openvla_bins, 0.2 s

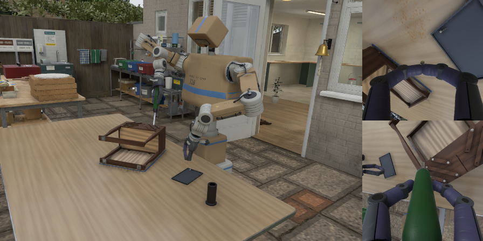R -144 -107 1602, -7 98 -19, -56 12 82, 23, tips 0 -20 145, 0 20 146. L 19 185 1419, -31 69 65, 15 71 -68, 0, tips 0 6 130, 0 -6 130. Base. Camera 654, 4 -96 -28

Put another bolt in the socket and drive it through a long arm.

143 136 120 114 103 127 16 128 128 128 128 128 128 123 124 129 158 82 90 0 128 128 128 128 128 128 128 128 128
